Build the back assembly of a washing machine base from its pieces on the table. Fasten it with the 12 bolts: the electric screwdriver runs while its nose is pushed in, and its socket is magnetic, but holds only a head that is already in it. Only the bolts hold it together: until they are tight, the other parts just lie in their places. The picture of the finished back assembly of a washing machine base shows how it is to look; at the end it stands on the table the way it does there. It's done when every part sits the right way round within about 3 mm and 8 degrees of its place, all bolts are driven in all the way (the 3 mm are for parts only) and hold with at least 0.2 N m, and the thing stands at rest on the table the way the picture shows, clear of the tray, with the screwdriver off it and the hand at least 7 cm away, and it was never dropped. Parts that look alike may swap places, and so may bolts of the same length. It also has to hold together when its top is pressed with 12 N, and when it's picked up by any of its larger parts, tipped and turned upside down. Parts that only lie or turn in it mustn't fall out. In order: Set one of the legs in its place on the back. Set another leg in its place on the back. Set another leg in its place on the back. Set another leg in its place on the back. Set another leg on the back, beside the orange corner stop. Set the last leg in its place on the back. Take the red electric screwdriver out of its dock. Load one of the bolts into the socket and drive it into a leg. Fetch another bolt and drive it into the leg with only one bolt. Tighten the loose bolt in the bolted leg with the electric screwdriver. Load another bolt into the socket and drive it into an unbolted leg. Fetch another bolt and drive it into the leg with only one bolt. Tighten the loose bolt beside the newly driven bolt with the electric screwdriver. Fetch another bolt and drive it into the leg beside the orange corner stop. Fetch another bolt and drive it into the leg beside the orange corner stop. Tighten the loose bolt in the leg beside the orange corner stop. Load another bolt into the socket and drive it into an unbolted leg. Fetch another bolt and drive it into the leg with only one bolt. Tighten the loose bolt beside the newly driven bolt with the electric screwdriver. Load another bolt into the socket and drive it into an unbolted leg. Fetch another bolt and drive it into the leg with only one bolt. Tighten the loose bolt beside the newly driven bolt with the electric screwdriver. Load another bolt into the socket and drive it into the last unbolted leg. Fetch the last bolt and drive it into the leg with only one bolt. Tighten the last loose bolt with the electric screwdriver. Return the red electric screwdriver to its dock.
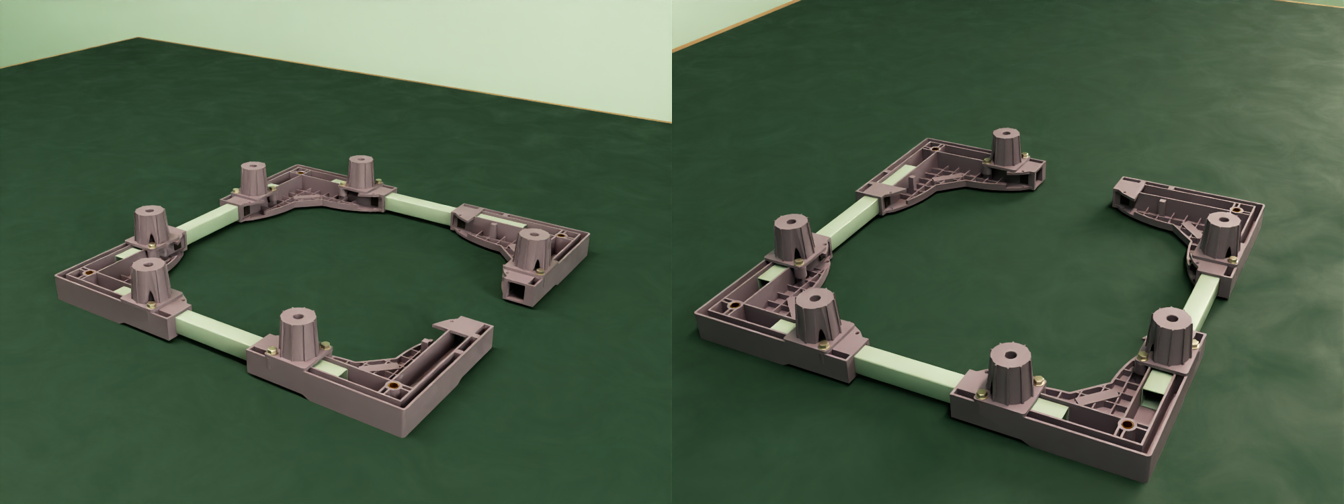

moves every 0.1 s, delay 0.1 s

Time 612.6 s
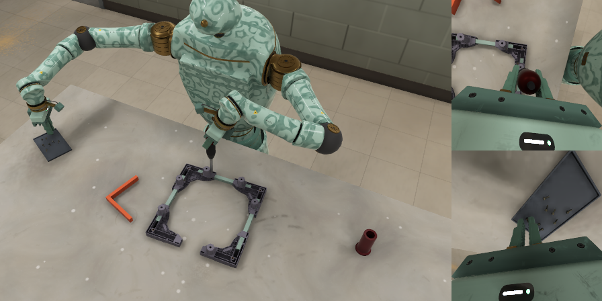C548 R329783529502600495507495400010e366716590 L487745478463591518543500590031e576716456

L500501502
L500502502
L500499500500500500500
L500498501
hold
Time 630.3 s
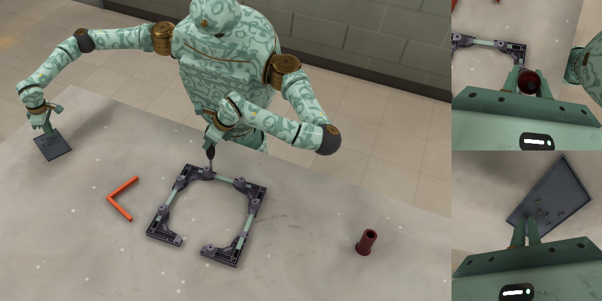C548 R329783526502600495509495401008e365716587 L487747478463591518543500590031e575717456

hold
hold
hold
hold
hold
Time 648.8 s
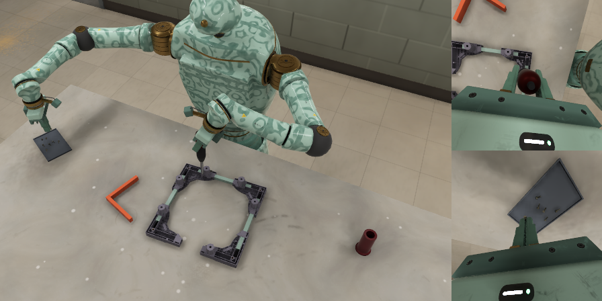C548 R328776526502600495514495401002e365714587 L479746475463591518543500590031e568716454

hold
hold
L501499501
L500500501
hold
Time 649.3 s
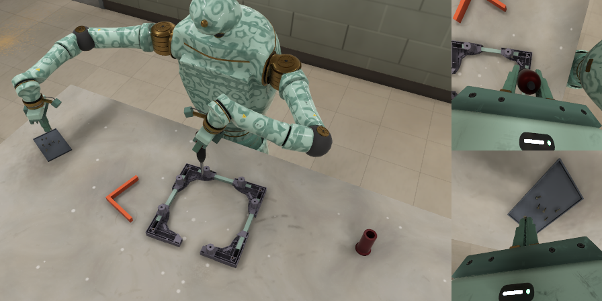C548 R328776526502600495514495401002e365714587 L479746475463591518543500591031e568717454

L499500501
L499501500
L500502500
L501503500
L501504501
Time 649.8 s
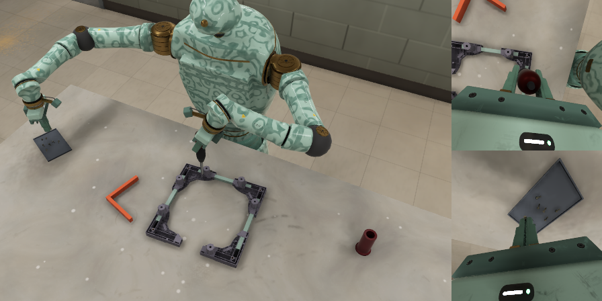C548 R328776526502600495514495401002e365714587 L479746475463591518543500591031e568717454

L501505501
hold
L501505500
hold
hold
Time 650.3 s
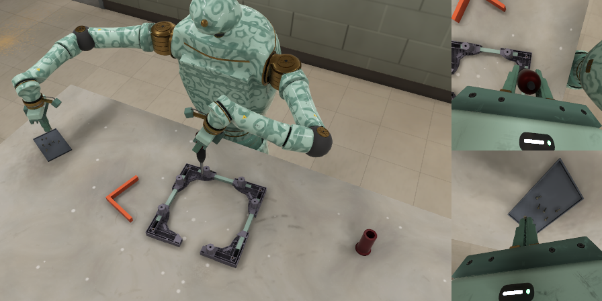C548 R329776526502600495514495401002e365714587 L479747475462591518542500591031e568718454

L500503500
L500503500
hold
L501503500
hold
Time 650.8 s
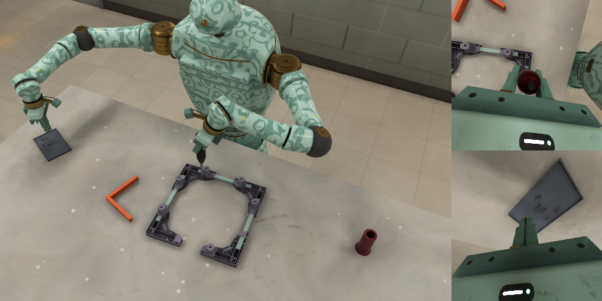C548 R328776526502600495514495401002e365715587 L479748475463591518542499591031e568718454

hold
L501503500
hold
hold
L500503500
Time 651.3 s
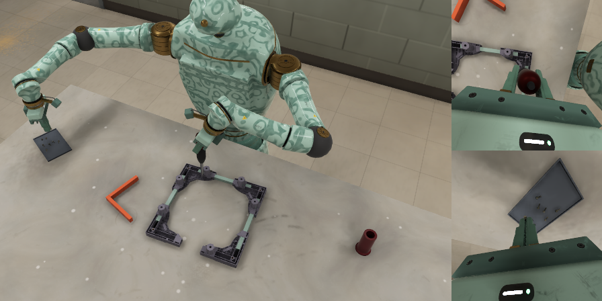C548 R328776526502600495514495401002e365715587 L479748475462591518542500591031e568718454

hold
hold
hold
hold
hold
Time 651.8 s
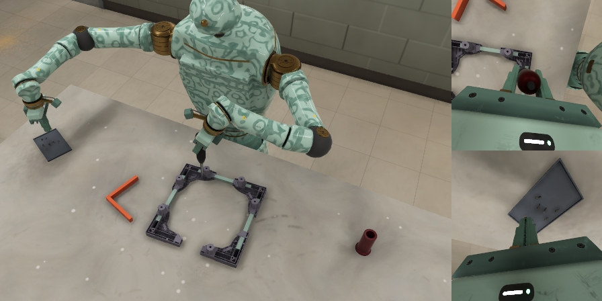C548 R328776526502600495514495401002e365714587 L479748475463591518542499591031e568718454

hold
hold
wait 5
L501500500
L500497501
hold
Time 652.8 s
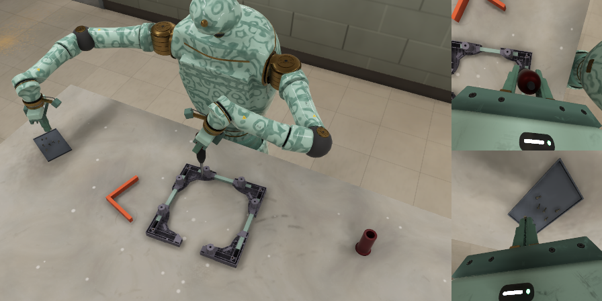C548 R328776526502600495514495401002e365715587 L479747475463591518542500591031e568717454

hold
L501499500
hold
hold
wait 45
R502499500 L500499501
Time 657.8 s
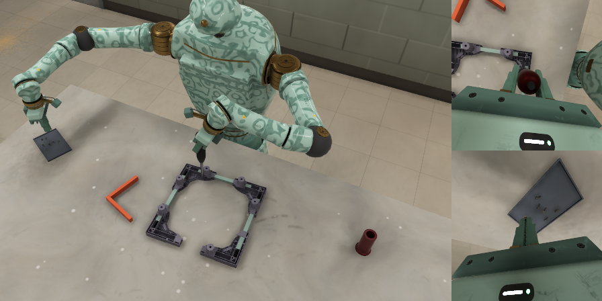C548 R328776526502600495514495401002e365714587 L479747475463591518542500591031e568717454

R506498498500501499500 L498499501499500498500
R513497495499502498500 L495499502498500496500
R523497491498503495500 L491500503496500493500
R533496487497505492500 L488500505495500491500
R543496482496507490500 L486502506493500489500
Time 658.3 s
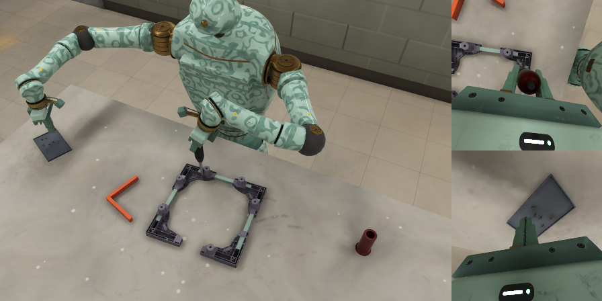C548 R337775522508599492509492401002e365715588 L475747476473595514542498591031e559712453

R549495479495508488500 L484503507492500489500
R552494479495508487500 L483504508492501488500
R552493479495508487500 L484506508492501488500
R553493478496508487500 L485506508492501489500
R554493478496508486500 L487506507493500490500
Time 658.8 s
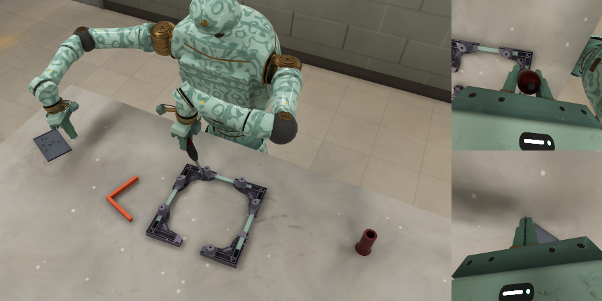C548 R364773511527595482492484402002e365716588 L467750480498600502543499590031e537701455

R554494479496507486500 L489502505495500493500
R553494480497507486500e500503495 L492496504496500496500
R553494480497507486500 L494487503498500500500
R552494479497508486500 L495480502501499504500
R552494478497507485500 L493473498504497510500
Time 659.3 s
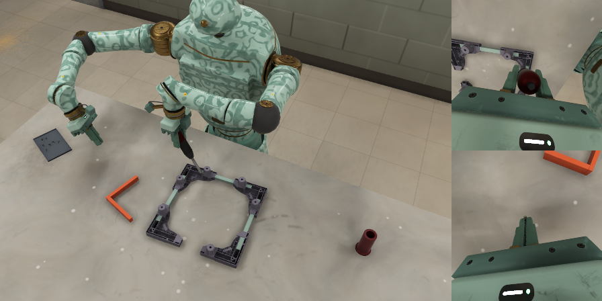C548 R391770500546585473475483405002e366719584 L463747482503600497542501591031e529695458

R552493477498507485500 L491470494507494517500
R552493478498507486500 L488468491511491526500
R552493479498507486500 L486468488514490531500
R551494479498506485500 L484467486515490533500e537540490
R550494479499506485500 L483468487516490532500
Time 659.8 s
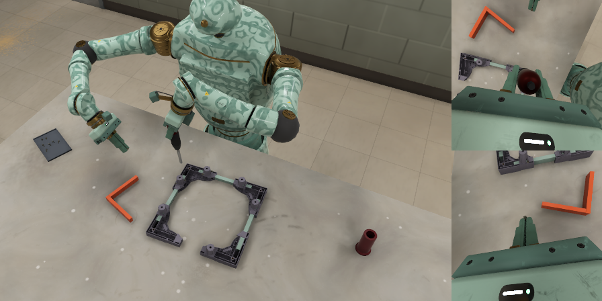C548 R418767489562570465461489409002e367726576 L456731477458590514528498596031e545705453

R544494481499505487500 L485476490514492527500
R538494484499504489500e505510484 L487485493511494522500
R527495489499503492500 L489496498507496514500
R518496494500503495500 L491503502505498508500
R509498498500502497500 L494506503
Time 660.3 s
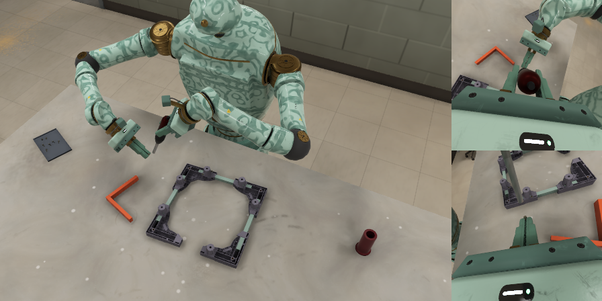C548 R435765481571559460453497412002e369731568 L449726474430567522520489597031e552720453

L497506503
hold
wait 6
L500499501
hold
hold
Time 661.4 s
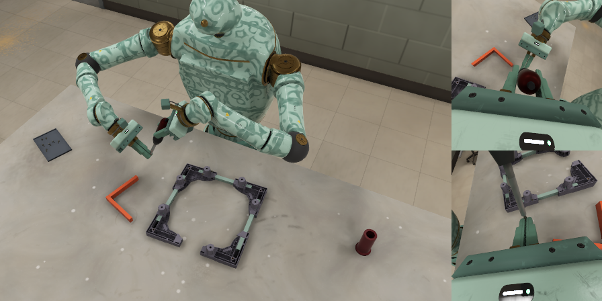C548 R435765481571558460453497412002e369731568 L448728475429567523520489597031e552722453

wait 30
L501499500
L501500500
L501501499
L502501500
L501501500
hold
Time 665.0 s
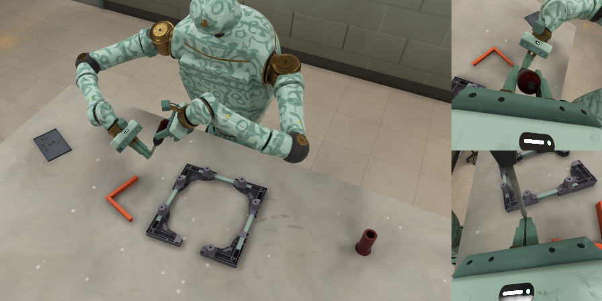C548 R435765481571558460453497412002e369731568 L448729474429567522520489597031e552723453

L500500501
hold
hold
L500499501
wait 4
L500499501
L500500501
L500501501
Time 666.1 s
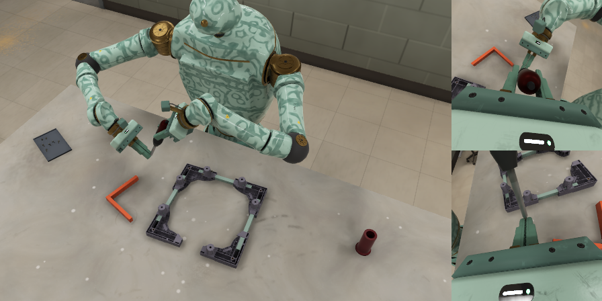C548 R435765481571558460453497412002e369731568 L448730474429567522520489597031e552723453

L500503501
L499504502
R501497500 L498505502
L498505502
L499503502
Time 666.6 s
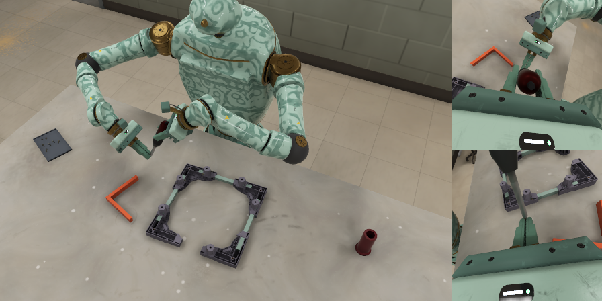C548 R435765481570559460452497412002e369731568 L447731475429566523520489597031e552724453

L501500501
L502497500
L501497500
L501498500
hold
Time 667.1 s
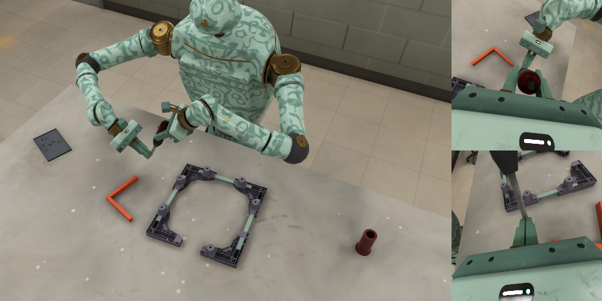C548 R435765481571558460453497412001e369731568 L448730474429567523520488597031e552724453

hold
hold
hold
hold
hold
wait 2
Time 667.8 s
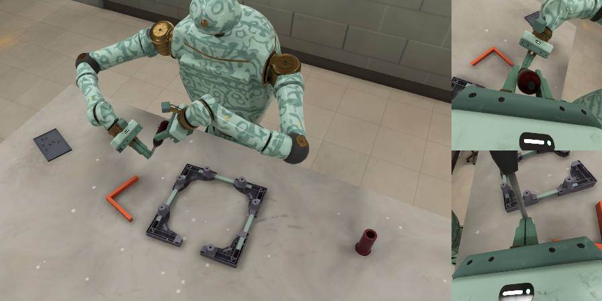C548 R435765481571558460453497412001e369731568 L448730474429566523520488597031e552724453

hold
hold
hold
hold
hold
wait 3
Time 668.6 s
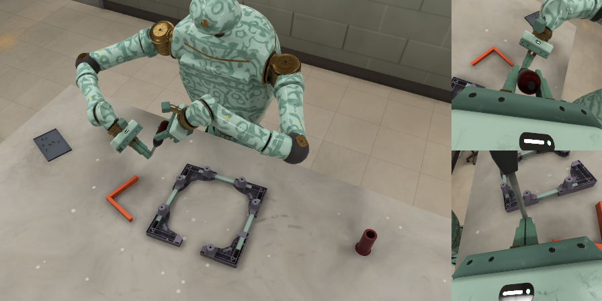C548 R435765481571558460453497412001e369731568 L448730474429566523520488597031e552724453

hold
hold
hold
hold
hold
hold
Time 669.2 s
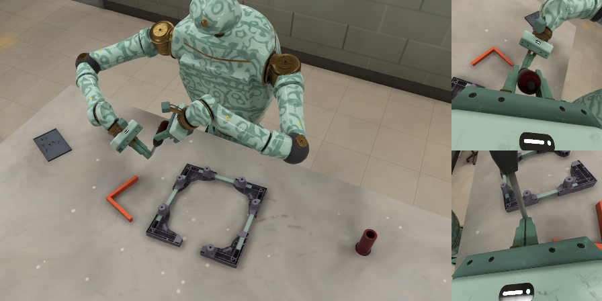C548 R435765481571558460453497412001e369731568 L448730474429566523520488597031e552724453

hold
hold
hold
hold
hold
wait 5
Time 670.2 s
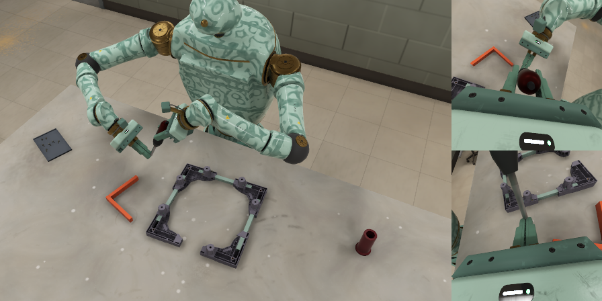C548 R435765481571558460453497412001e369731568 L448730474429566523520488597031e552724453

hold
hold
hold
hold
hold
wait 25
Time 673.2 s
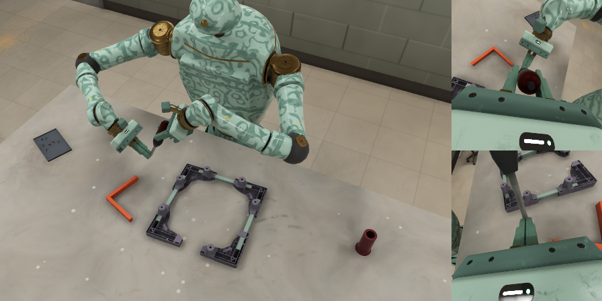C548 R435765481571558460453497412001e369731568 L448730474429566523520488597031e552724453

hold
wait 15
R500499501500500500514
R501500501
L500498501
hold
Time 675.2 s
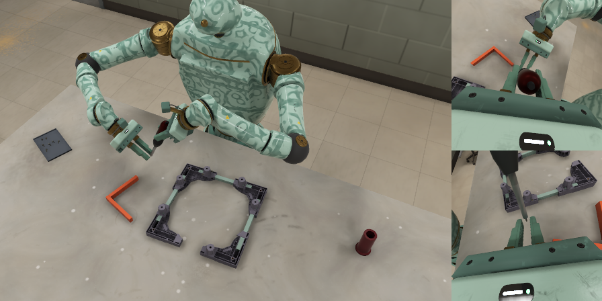C548 R436765481571558460452497412015e369731568 L448730474429567522520489597031e552723453

hold
R499499501 L501497501
R498498502
R494496504501501500500 L502496498500500499500
R489495507504503500500 L502495495500499498500
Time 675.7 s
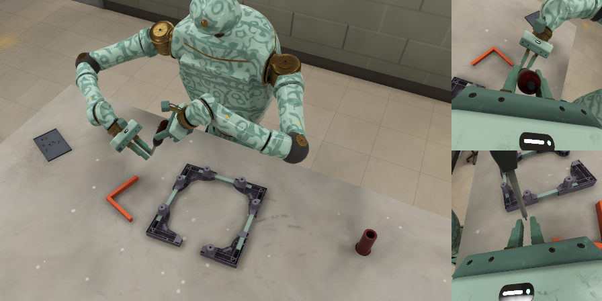C548 R434764482571558460452497412015e369731569 L448730474430567523520488597031e552723453

R480496509509507499500 L501495487499497496500
R473498509515512498500 L500497478497495493500
R467501510521517497500 L498502466496492488500
R463503510526521497500 L496507456495490484500
R461504511528525497500 L494511453494489483500
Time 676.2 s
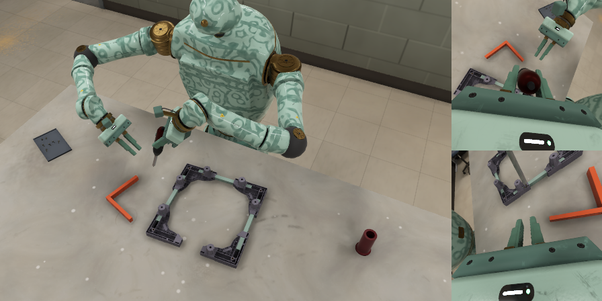C548 R420764486564567462433524430015e367726576 L447730460441580512508491599031e547714453

R461505512529527497500 L495513454493489484500
R461505512528528498500 L497515462494490487500
R461504511527528498500 L499517471496493491500
R460504511526529499500 L500518480497496494500
R460505512525530500497 L501517489
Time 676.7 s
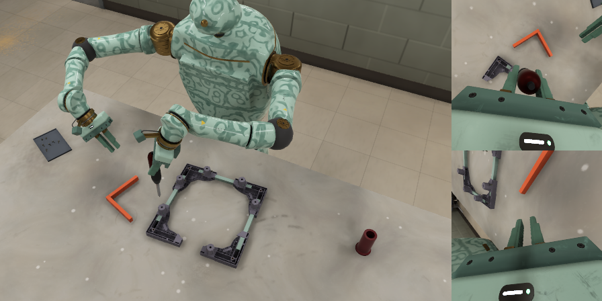C548 R399767492550582471414549490015e366721580 L446739442458591498493499600031e538709454

R460505512524532500500 L501512496
R460505512523533500504 L501507499500499500500
R459505511522533501500 L501503500
R460505511521533502500
R460504512520534502500e499491499
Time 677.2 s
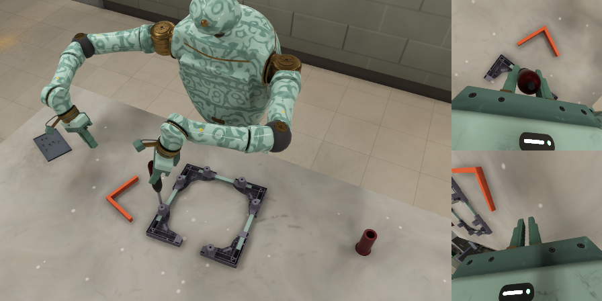C548 R377770498536592482429539558009e366718581 L446743441459591497491500600031e538711454

R460504512518535503500
R459504512517535504500
R458504512516536504500
R459504512515536505500
R460503512513536505500
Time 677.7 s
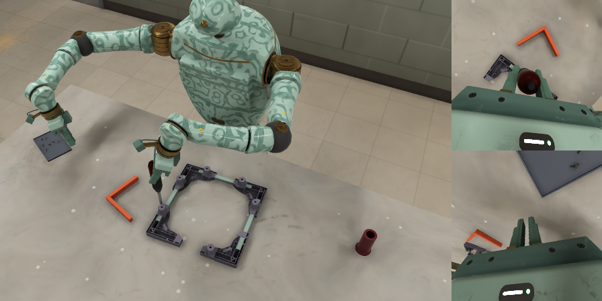C548 R355772504522597492480512597009e365715580 L446743441459591497491499600031e538711454

R461503511512537506500
R461504512511538507500
R461505511510537507500
R461506511508536507500
R466508509506531507500
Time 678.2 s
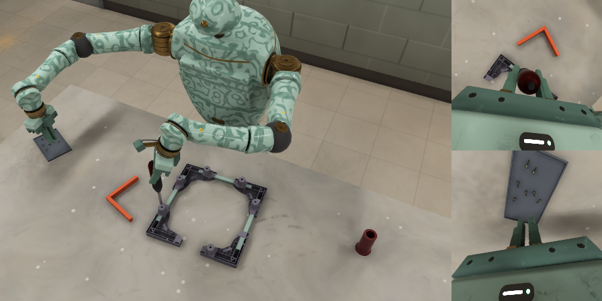C548 R335775510509600501546495589009e366715576 L446743441459591497491499600031e538711454

R473511508505525506500
R482513505503518505500
R490515503502510503500
R496512500501504502500
R499509500
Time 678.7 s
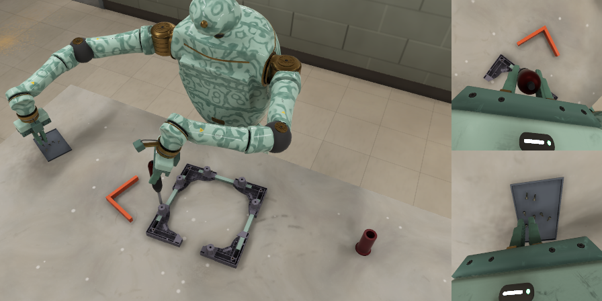C548 R326781512503600505569494572009e366718572 L446743441459591497491499600031e538712454

R501505500
hold
hold
hold
R500499501
hold
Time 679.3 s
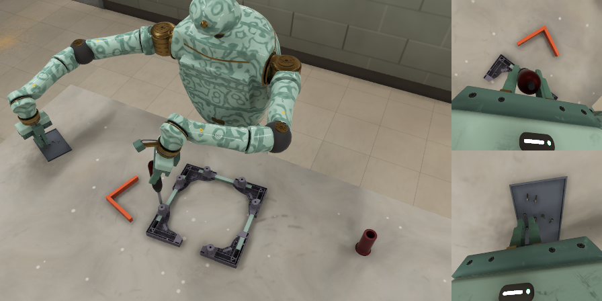C548 R326783512503600505569495572009e366719572 L446743441459591497491499600031e538712454

hold
hold
hold
hold
hold
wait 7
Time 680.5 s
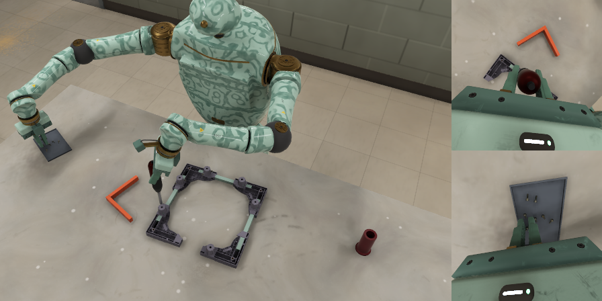C548 R326783512503600505569495572009e366719572 L446743441459591497491499600031e538712454

hold
hold
hold
hold
hold
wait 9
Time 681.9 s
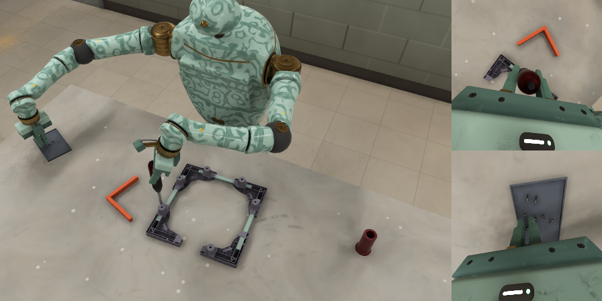C548 R326783512503600505569495572009e366719572 L446743441459591497491499600031e538712454

hold
hold
hold
hold
hold
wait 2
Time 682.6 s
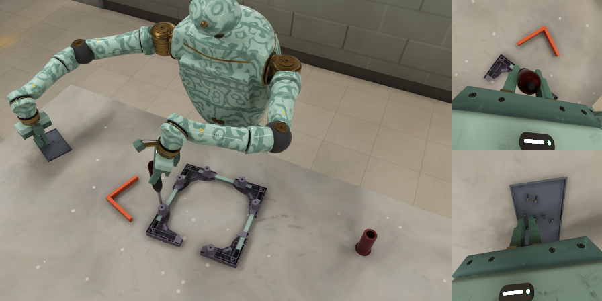C548 R326783512503600505569495572009e366719572 L446743441459591497491499600031e538712454

hold
hold
hold
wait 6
L501498500
L501499499
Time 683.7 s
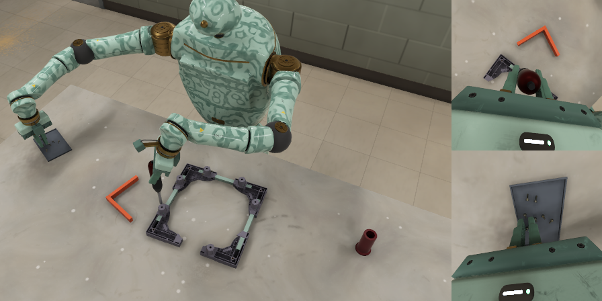C548 R326783512503600505569495572009e366719572 L446743441459591497491499600031e538712454

L501499497
L500500497
L500501498
L500502500
hold
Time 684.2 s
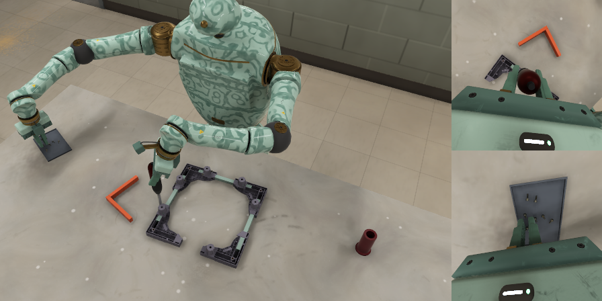C548 R326783512503600505569495572009e366719572 L446744439459591497491499600031e537712454

L501501501
hold
L500500500
hold
L500500500
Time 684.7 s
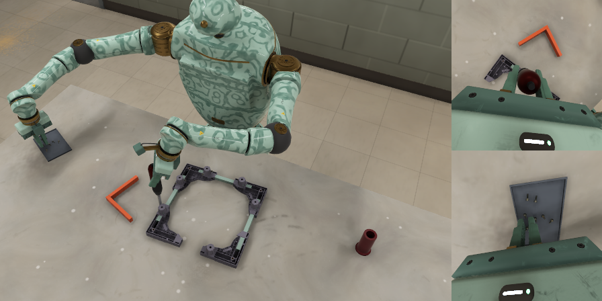C548 R326783512503600505569495572009e366719572 L446745439459591497491499600031e537713454

L501501500
L501501500
L501500500
hold
hold
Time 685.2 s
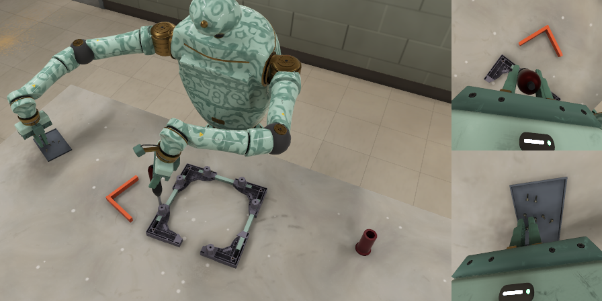C548 R326783512503600505569495572009e366719572 L446746439459591497491499600031e537713454

hold
hold
hold
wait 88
R498499503500499500500 L500500501
R495498505 L500501501
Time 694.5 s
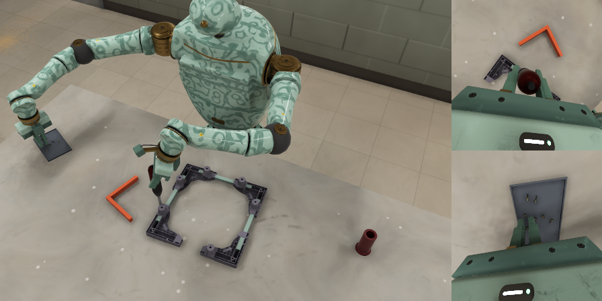C548 R326783512503600505569495572009e366718572 L446746439459591497491499600031e537713454

R493498507500498500500 L501503501
R493499506500498500500 L501504501
R496500504
hold
hold
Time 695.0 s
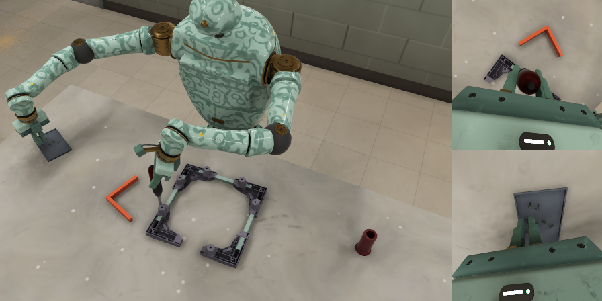C548 R323783515503600505567495574009e366718572 L446747439459591497491500600031e538714454

hold
hold
hold
L500503500
hold
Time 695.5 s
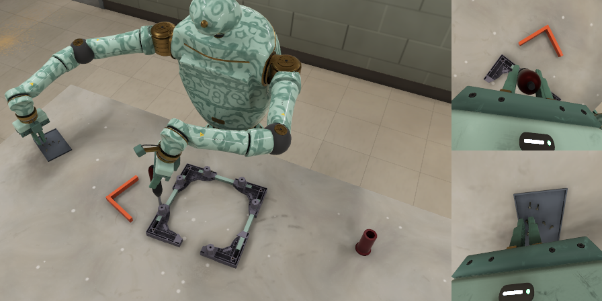C548 R323783515503600505567495574009e366718572 L446747439459591497491500600031e538714454

hold
hold
L500500501
L500497501
hold
